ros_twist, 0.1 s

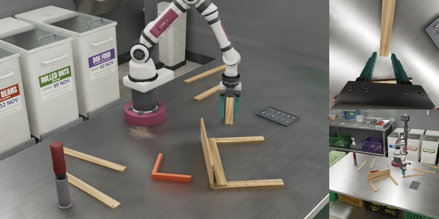R 299 172 38, -1 0 -100, 83 56 -1, 42. Camera 1293 -1259 952, -61 65 -45, 74 67 -3

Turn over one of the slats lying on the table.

twist: {linear: {x: 0.000, y: 0.000, z: -0.040}, angular: {x: 0.00, y: 0.00, z: 0.00}}
gripper: {position: 0.042}
